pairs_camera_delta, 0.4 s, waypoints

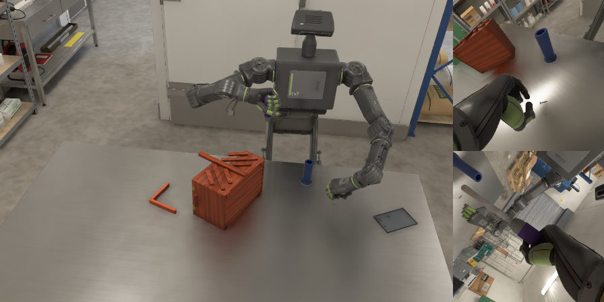R 202 -148 1736, 61 58 -54, 78 -30 55, 0, tips 35 63 103, 20 37 69, 6 36 68, -9 33 63, -22 37 55. L 456 193 1882, 1 72 69, 94 23 -25, 0, tips 18 -36 106, 19 -58 108, 7 -43 74, -10 -40 66, -22 -40 58. Base. Camera 2090, 1 -80 -60

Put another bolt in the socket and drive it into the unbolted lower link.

R: position x=+0 y=+0 z=+0 rotation rx=+0.2 ry=-0.1 rz=+0.1 thumb thumb_x=-1 thumb_y=+2 thumb_z=-2 index index_x=+1 index_y=+7 index_z=-12 middle middle_x=+0 middle_y=+8 middle_z=-9 ring ring_x=-1 ring_y=+10 ring_z=-12 little little_x=+0 little_y=+0 little_z=+0 | L: position x=-11 y=+24 z=+18 rotation rx=-1.4 ry=+8.7 rz=+5.4 grip=+1 thumb thumb_x=+0 thumb_y=+0 thumb_z=+0 index index_x=+0 index_y=+0 index_z=+0 middle middle_x=+0 middle_y=+0 middle_z=+0 ring ring_x=+0 ring_y=+0 ring_z=+0 little little_x=+0 little_y=+1 little_z=+1 | base forward=+0 left=+0 turn_left=+0.0
